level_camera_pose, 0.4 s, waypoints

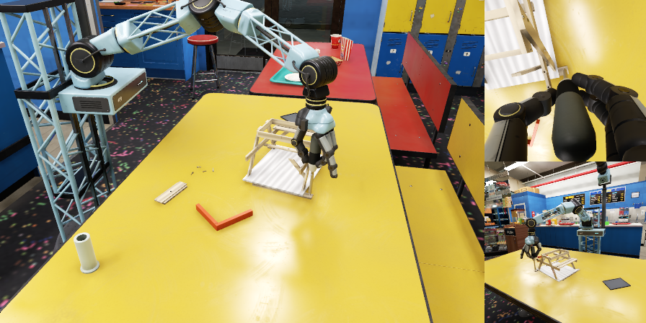R 215 579 1035, 1 100 -2, 76 -2 -65, 25, tips 0 -21 175, 30 18 177, 0 26 178, -30 95 176. Base. Camera 729, 0 49 87, 100 1 0
R554645509501600498576498435025t500500500i500500500m500500500r500500500 B500500500

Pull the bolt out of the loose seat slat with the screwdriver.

R553644510500600498534498406010t500523491i500480491m500479492
